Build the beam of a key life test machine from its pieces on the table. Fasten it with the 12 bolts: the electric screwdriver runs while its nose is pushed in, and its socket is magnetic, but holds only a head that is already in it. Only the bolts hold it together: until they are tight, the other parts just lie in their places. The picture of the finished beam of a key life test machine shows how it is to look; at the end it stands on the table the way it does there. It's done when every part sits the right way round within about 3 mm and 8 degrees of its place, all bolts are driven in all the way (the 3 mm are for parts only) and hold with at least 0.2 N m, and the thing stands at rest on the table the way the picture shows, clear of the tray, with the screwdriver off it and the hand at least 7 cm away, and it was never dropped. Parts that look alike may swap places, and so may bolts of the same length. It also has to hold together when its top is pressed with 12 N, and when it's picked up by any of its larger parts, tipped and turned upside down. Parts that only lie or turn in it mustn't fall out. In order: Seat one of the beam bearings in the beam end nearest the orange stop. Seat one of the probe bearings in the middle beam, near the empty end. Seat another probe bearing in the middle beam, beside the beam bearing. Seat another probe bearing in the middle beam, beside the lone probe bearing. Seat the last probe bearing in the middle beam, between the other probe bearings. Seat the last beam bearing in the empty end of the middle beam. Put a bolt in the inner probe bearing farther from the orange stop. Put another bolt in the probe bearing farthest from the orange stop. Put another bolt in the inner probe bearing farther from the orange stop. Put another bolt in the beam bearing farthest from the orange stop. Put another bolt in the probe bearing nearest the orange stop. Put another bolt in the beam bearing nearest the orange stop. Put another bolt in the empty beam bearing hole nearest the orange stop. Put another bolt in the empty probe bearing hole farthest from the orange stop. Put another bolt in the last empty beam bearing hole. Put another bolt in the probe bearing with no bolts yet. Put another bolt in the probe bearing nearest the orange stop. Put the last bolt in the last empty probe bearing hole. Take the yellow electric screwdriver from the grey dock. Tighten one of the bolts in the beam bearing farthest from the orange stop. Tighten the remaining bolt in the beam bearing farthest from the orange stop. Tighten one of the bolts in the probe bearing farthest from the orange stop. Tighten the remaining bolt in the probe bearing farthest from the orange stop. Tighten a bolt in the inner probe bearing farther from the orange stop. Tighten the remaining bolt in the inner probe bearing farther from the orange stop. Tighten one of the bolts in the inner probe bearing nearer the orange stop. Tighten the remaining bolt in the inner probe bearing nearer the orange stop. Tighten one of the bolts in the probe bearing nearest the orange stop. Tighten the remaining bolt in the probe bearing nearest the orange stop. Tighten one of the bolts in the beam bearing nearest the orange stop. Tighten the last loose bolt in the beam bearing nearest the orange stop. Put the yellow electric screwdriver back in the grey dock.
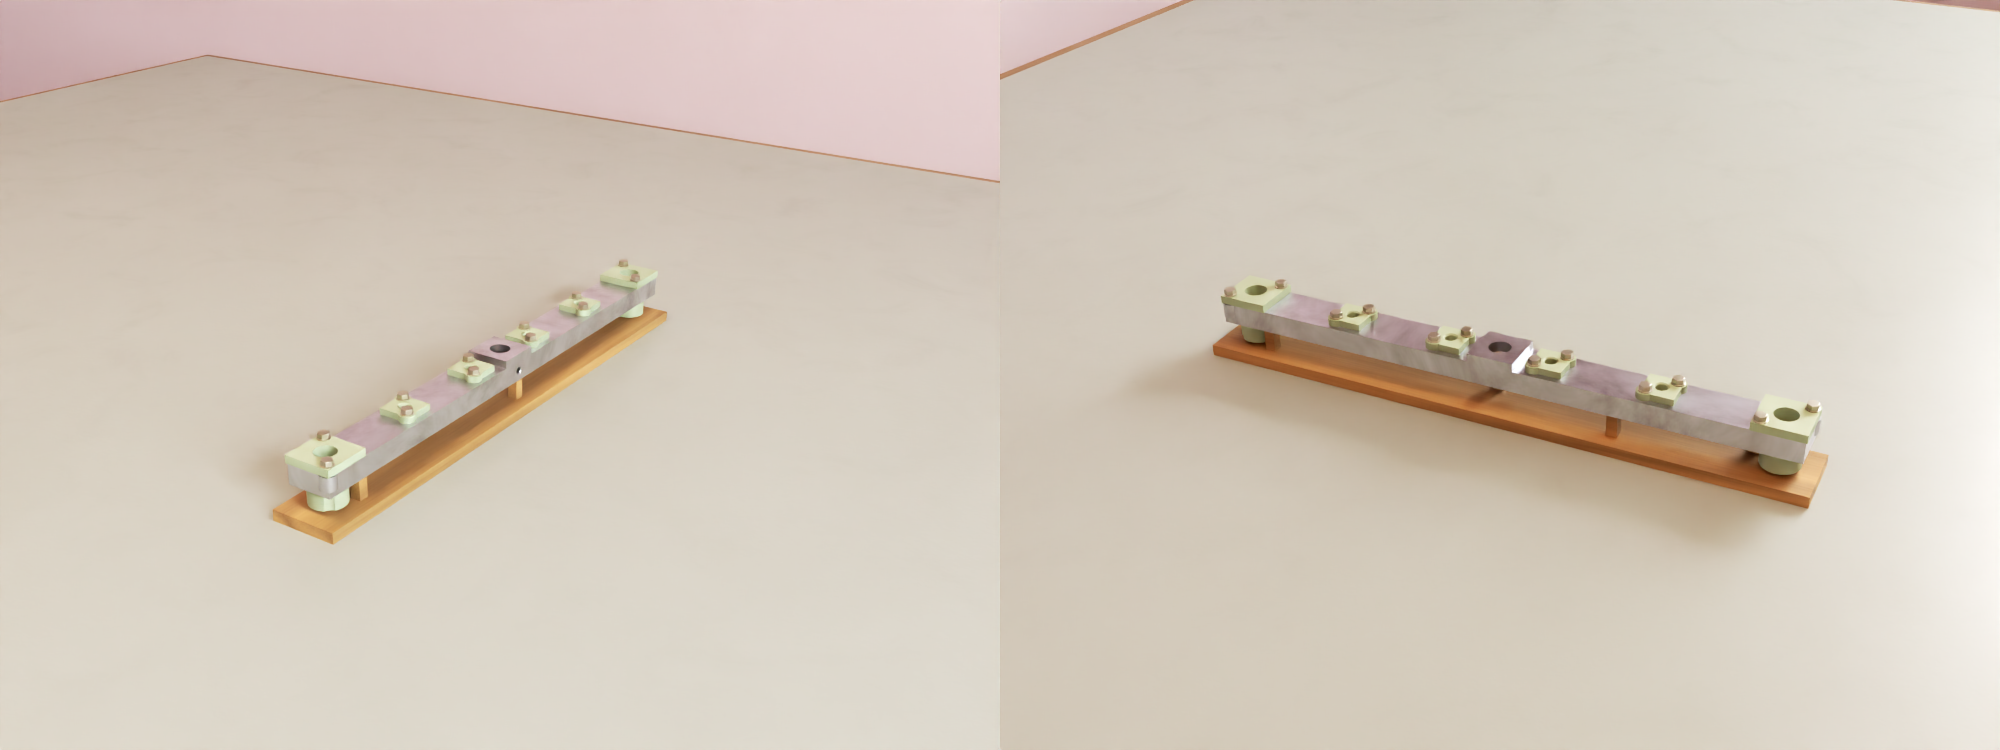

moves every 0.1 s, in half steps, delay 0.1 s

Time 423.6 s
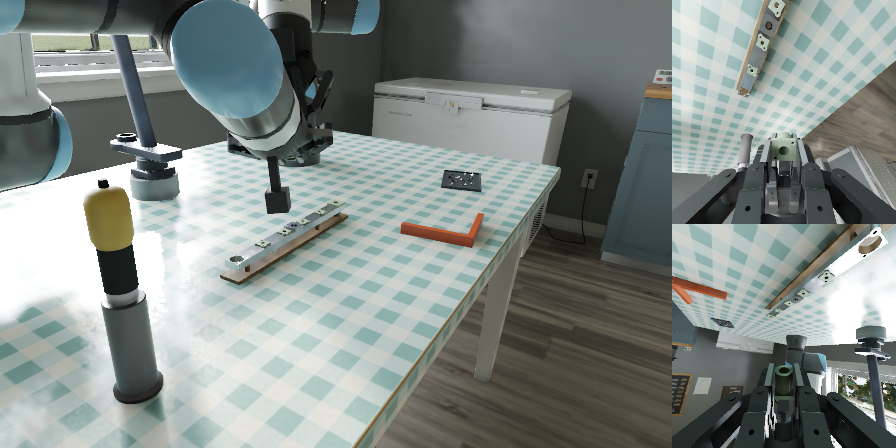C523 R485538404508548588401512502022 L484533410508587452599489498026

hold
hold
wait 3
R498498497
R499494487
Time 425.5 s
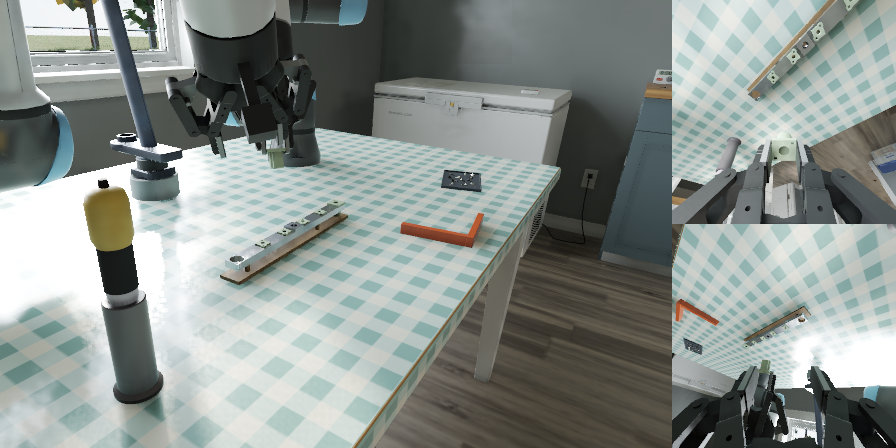C523 R475527376496584554408517465058 L478537408512594468595499532026

R473470446438466484500 L463562476523438521500
R472474444447470486500 L465562477523440521500
R473480446459478491500 L466558479520446521500
R473488446473486495500 L475554483515458517500
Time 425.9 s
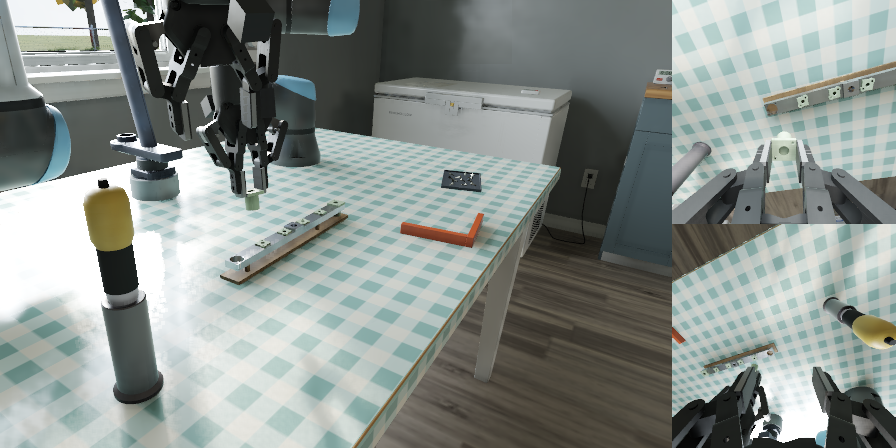C523 R470520364498599513422506438063 L470551403506599490569503572026

R472496444487494499500 L484546489509474511500
R473500446 L491538494503488505500
R471500447 L496536498501496502500
R468498449 L500530500
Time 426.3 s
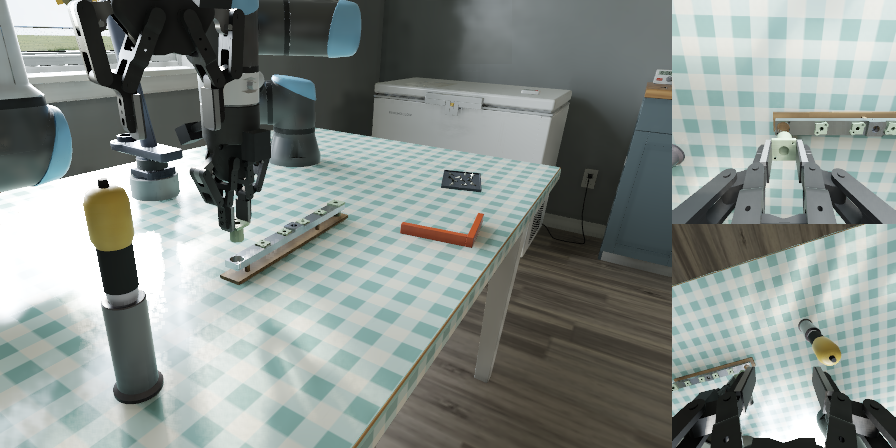C523 R464519352500600501426501433063 L465562400499600499551501586026

R466498450 L500520500
R472498456 L500512500
R479498463
R490498476
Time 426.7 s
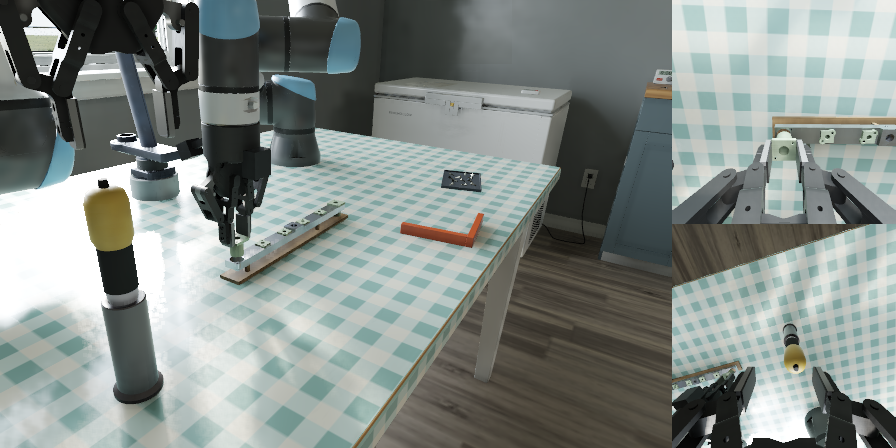C523 R457518341500600501426501433063 L465567400498600500551501586026

R497500488
R500500496
hold
hold
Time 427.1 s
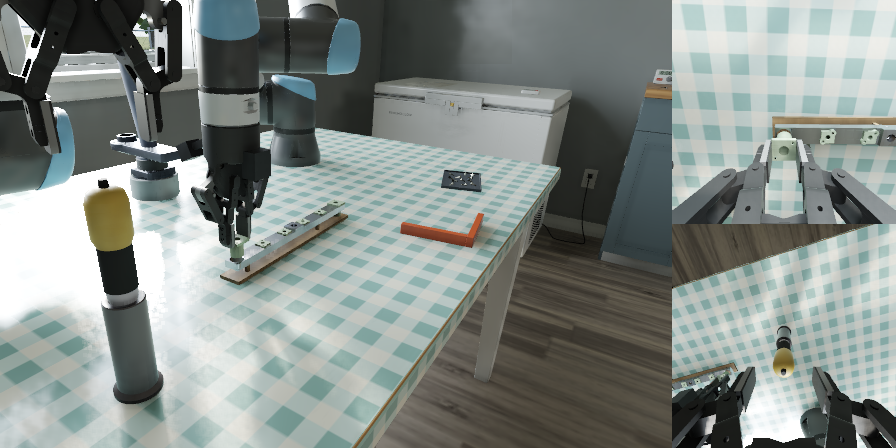C523 R456518337500600501426500433063 L465567400499600499551501586026

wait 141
L500502500
L498506501499502498500
L499508503
L499506503
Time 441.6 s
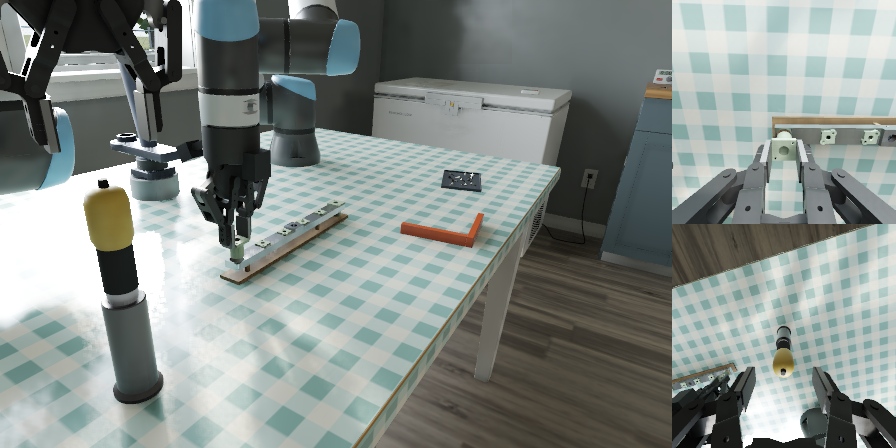C523 R456518337500600501426500433063 L465567400499600499552501586025

L500504500
L499504498
L499504498
L500506500
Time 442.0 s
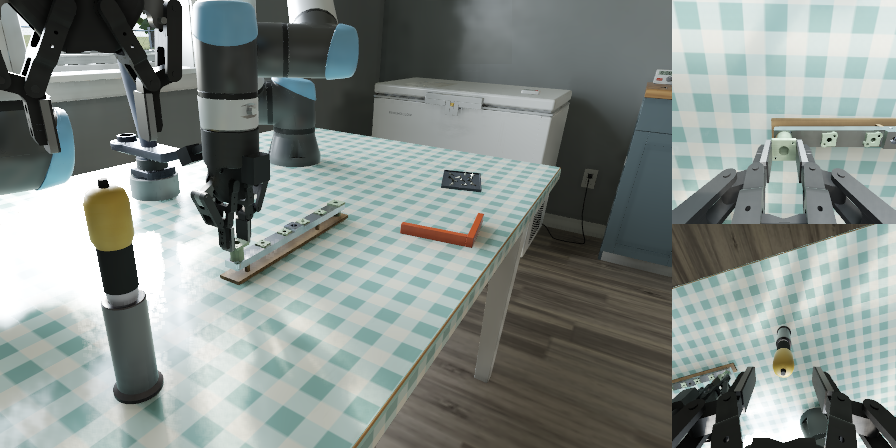C523 R456518337500600501426500433063 L465568400499600499552501585025

L500508500
L501508502
L499506503
L498508501500500500500
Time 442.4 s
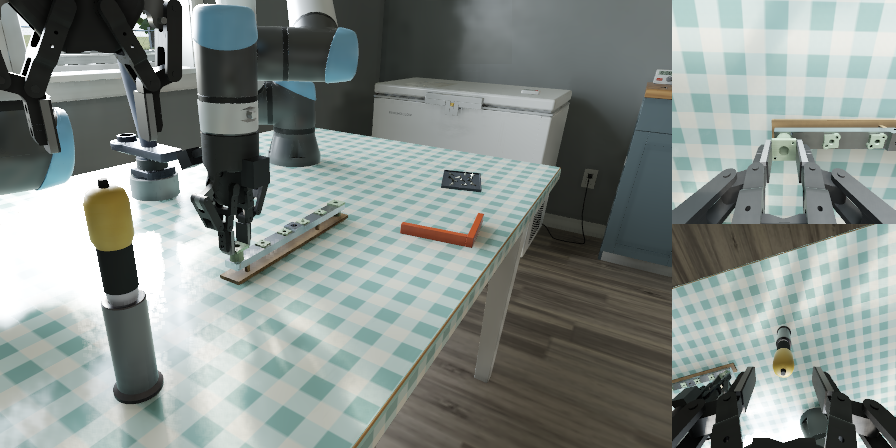C523 R456518337500600501426500433063 L465570400499600499552501585025

L498512501
L498512501500500500500
L498510501
L498510501
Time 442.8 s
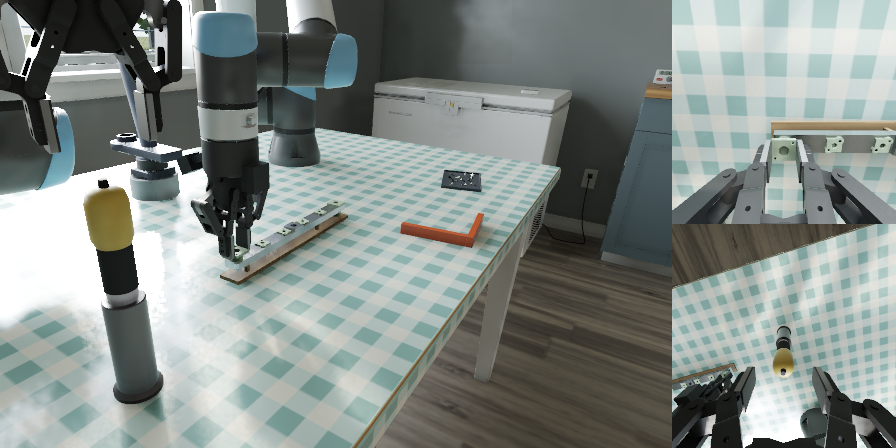C523 R456518337500600501426500433063 L465572400499600498552502585025

L500508500
L500506500
L500504500
L500506500
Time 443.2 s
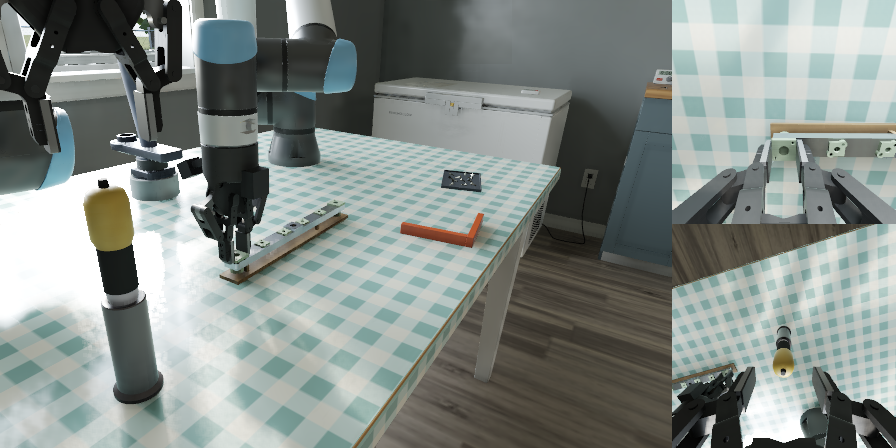C523 R456518337500600501426500433063 L465573400499600499552501585026

L500508500
L500500500
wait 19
L502498499
L502498499500500500515
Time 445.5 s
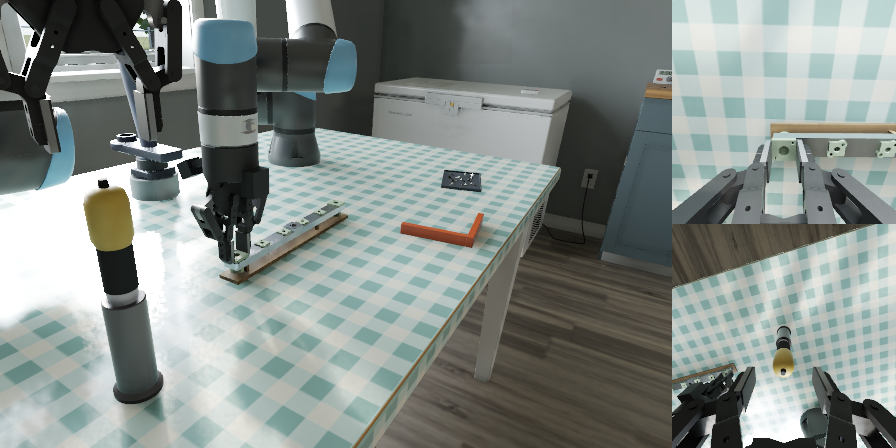C523 R456518337500600501426500433063 L465573400499600498552502585025

L502500499500500500508
hold
hold
hold
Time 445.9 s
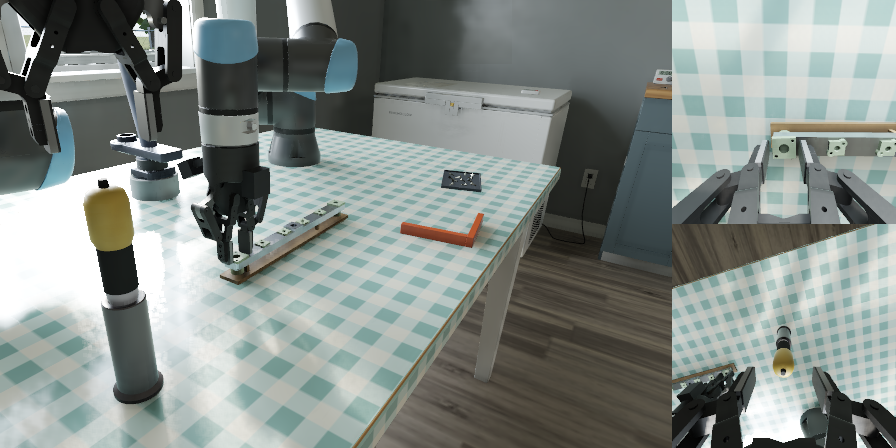C523 R456518337500600501426500433063 L465573400499600498552502585034

hold
L500496500
L500482500
L500470500
L500470500
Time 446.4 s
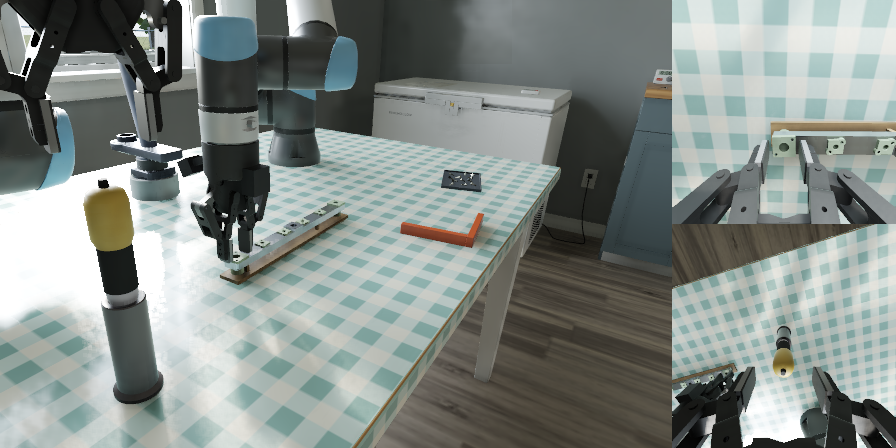C523 R456518337500600501426500433063 L465572400499600499552502585034

L501476502
hold
L500496500
L500500500
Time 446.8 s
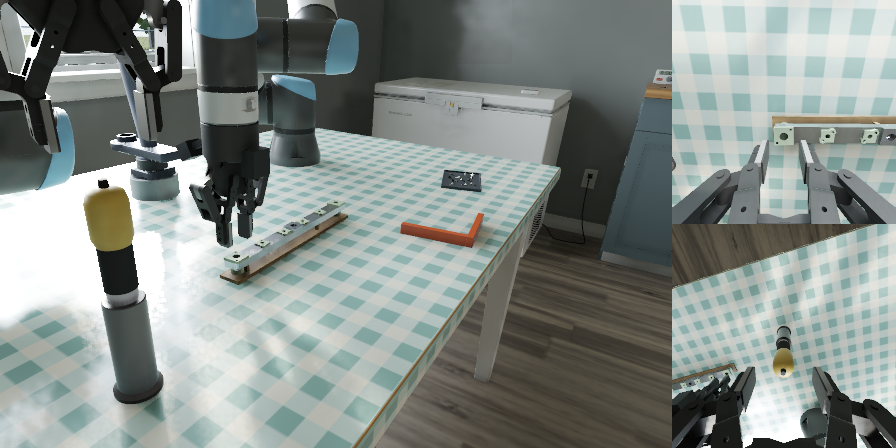C523 R456518337500600501426500433063 L465567400499600498552502585034

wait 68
L503498501
L505492504
L517488515500498500500
L535488533500496500500
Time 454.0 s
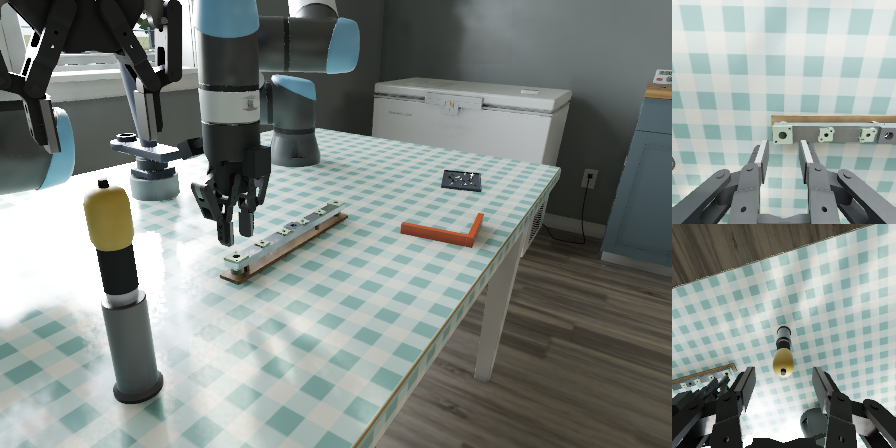C523 R456518337500600501426500433063 L466566401499600498552502585034

L552490550500494500494
L562494561500492500500
L569496568502492499500
L570498574502492499500
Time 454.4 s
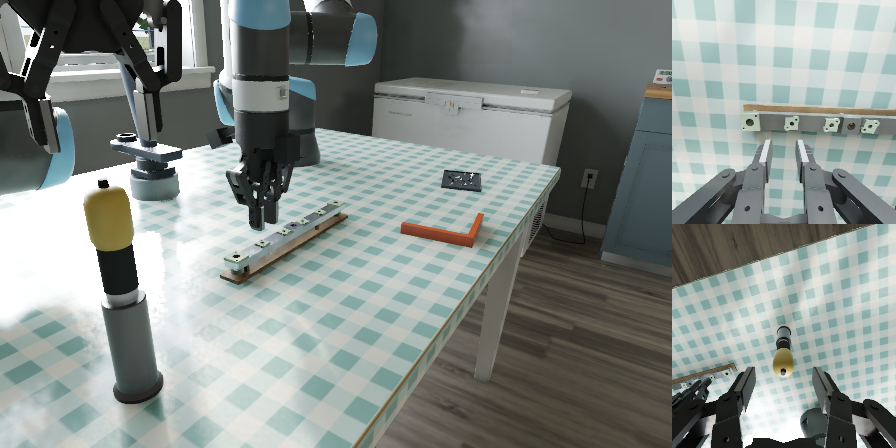C523 R456518337500600501426500433063 L476564411499600498548502588028

L569496577502492499500
L567492573502492499500
L570492570502492499495
L571496569502492499500
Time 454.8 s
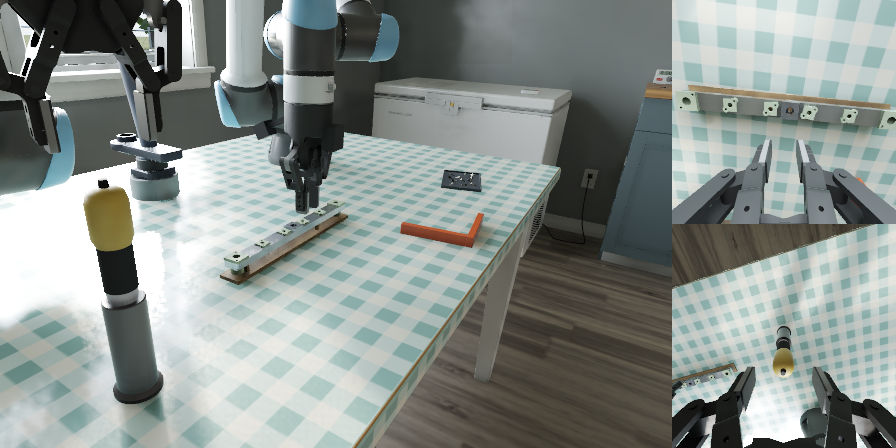C523 R456518337500600501426500433063 L492563427500600498543502590028

L574500569503492501500
L579502569503492501500
L581502572502492499500
L580498575502492499500
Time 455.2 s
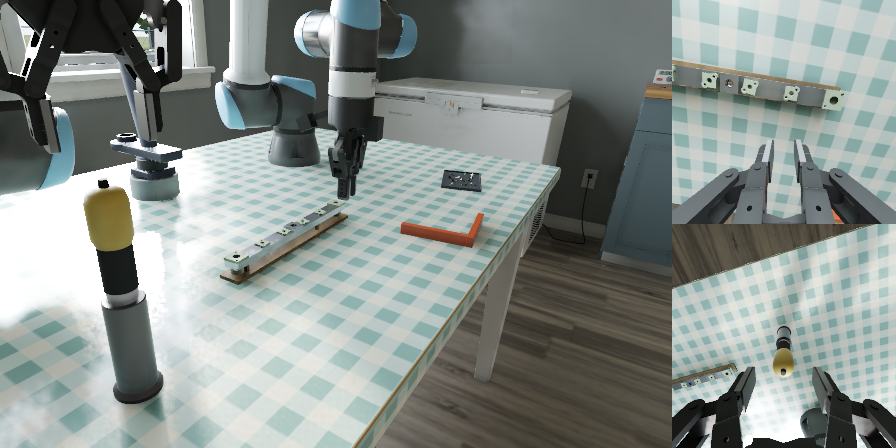C523 R456518337500600501426500433063 L508563443499600498537502593023

L579496578502492499496
L575498578502492499500
L571498576502492499500
L569498572502492499500
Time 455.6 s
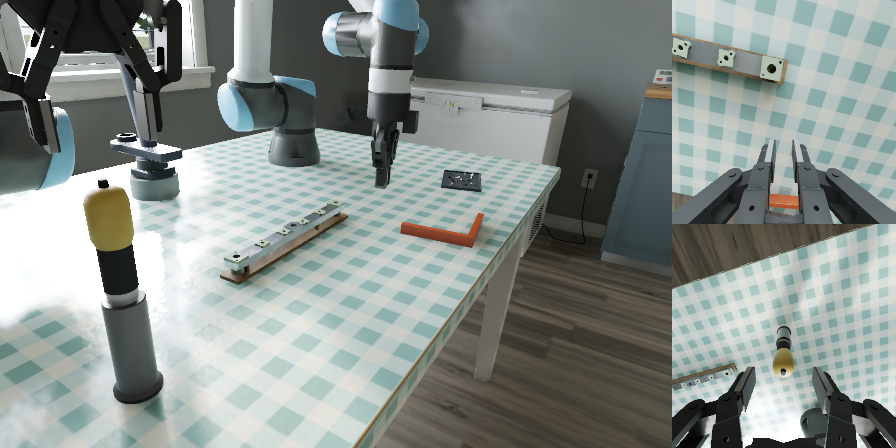C523 R456518337500600501426500433063 L527562462499600498531502595019

L570496570502492499500
L575498571502492499500
L578496571502492499496
L575496571502492499500
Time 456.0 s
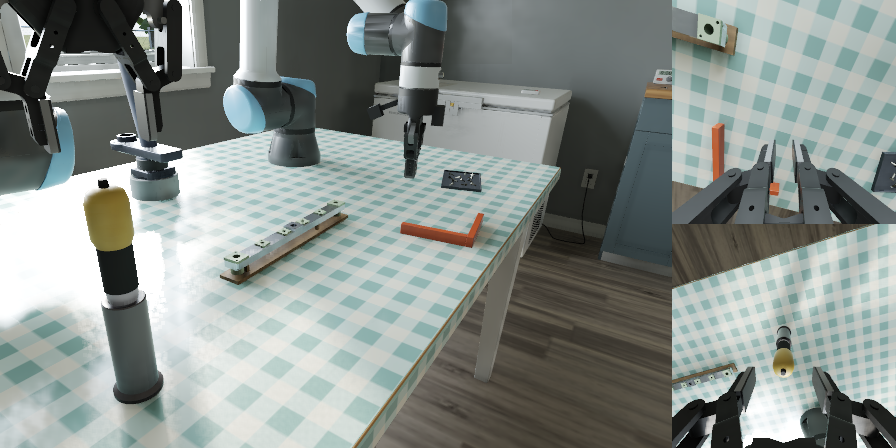C523 R456518337500600501426500433063 L541562476500600498525502597019

L574496572503490498500
L575498571503490498500
L577498570502492499500
L577498570502492499500
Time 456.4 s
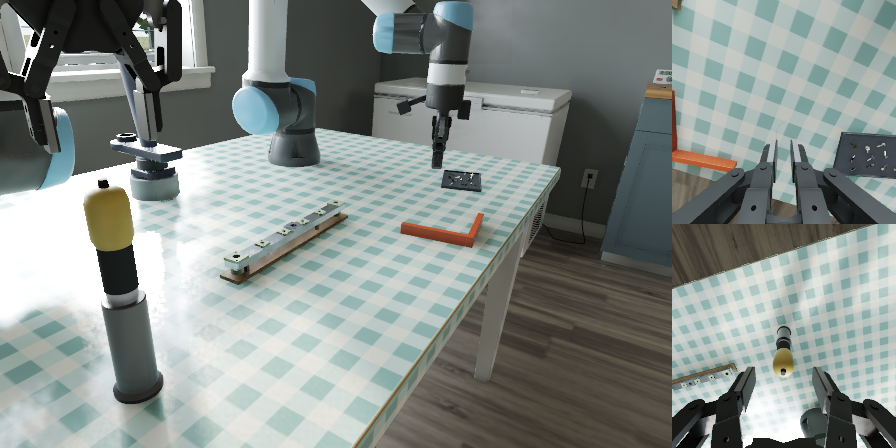C523 R456518337500600501426500433063 L558561492500600499519501598015

L575496571502492499497
L575498574502492499500
L575496574502492499500
L575496574502492499500
